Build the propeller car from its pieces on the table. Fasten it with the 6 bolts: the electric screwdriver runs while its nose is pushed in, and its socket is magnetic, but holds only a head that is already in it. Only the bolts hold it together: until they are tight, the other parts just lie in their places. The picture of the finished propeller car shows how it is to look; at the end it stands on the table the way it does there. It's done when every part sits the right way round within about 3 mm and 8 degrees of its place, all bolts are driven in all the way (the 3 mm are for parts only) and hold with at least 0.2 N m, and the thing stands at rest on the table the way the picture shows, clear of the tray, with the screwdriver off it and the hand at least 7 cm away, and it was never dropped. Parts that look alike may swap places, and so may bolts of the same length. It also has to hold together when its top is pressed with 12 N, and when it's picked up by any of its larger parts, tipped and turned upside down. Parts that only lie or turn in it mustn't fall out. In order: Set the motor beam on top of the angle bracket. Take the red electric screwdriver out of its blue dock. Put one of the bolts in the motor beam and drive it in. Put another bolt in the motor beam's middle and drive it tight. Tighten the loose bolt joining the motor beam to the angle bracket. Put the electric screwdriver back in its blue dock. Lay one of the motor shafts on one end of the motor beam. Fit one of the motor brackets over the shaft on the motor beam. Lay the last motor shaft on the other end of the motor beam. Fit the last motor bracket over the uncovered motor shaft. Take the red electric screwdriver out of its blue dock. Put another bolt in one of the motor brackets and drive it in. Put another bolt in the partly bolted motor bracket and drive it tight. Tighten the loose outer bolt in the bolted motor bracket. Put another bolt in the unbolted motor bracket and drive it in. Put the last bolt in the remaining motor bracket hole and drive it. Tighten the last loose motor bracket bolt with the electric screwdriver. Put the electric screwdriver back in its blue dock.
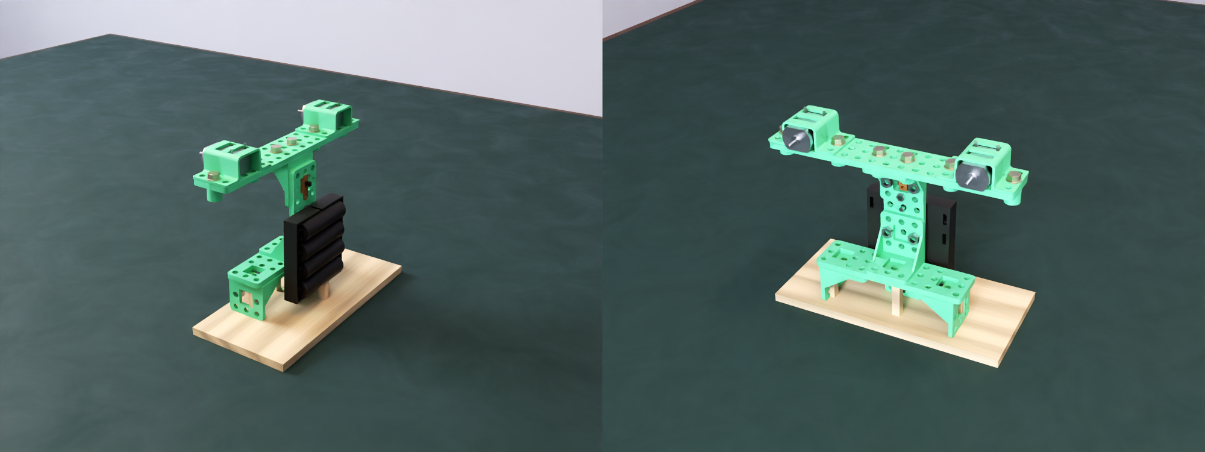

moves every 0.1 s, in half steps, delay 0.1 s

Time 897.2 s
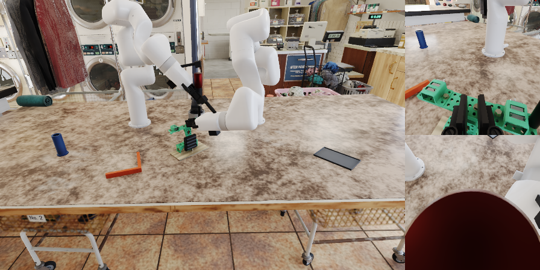C527 R495572488566575497496499400030e403494575 L486598474416523549550501586012e545507516

hold
R499510502
hold
hold
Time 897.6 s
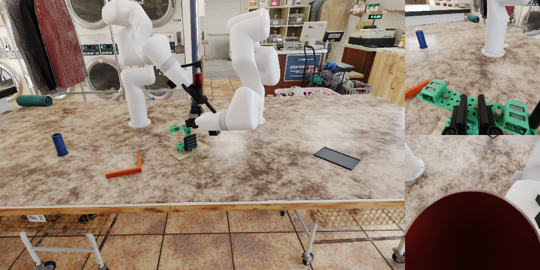C527 R495573488566575497496499400030e403494575 L486598474416523549550501586012e545507516

R499510502
hold
R499510502
hold
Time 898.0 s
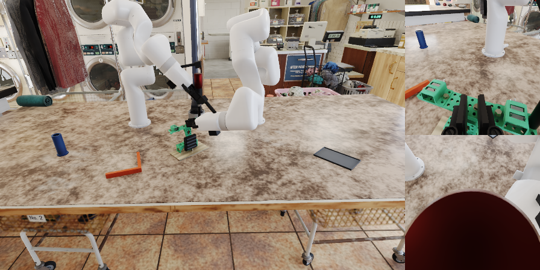C527 R495573488566575497496499400030e403494575 L486598474416523549550501586012e545507516

R499510502
hold
hold
hold
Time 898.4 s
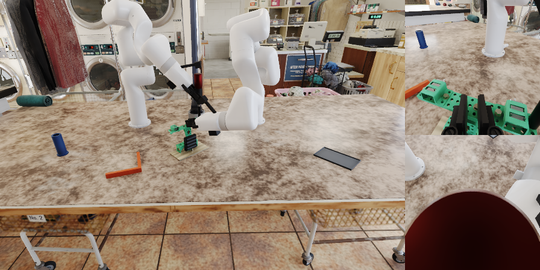C527 R495573488566575497497499400030e403494574 L486598474416523549550501586012e545507516

hold
hold
hold
hold
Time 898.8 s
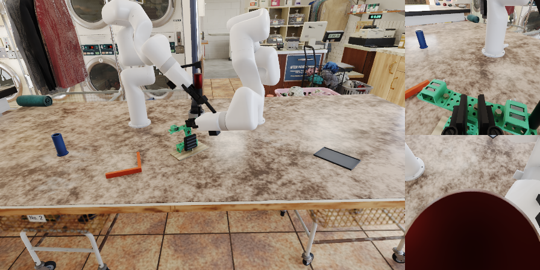C527 R495573488566575497496499400030e403494575 L486598474416523549550501586012e545507516

hold
hold
hold
hold
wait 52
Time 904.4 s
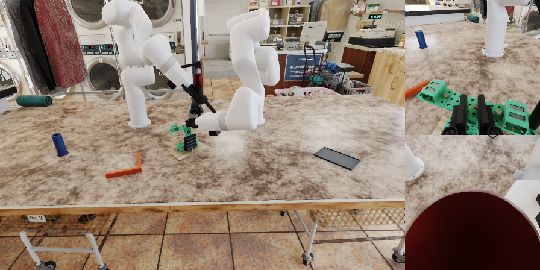C527 R495573488566575497496499400030e403494575 L486598474416523549550501586012e545507516

hold
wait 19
R498504499502500501500
R496498498503500499500
R496494498501500498500
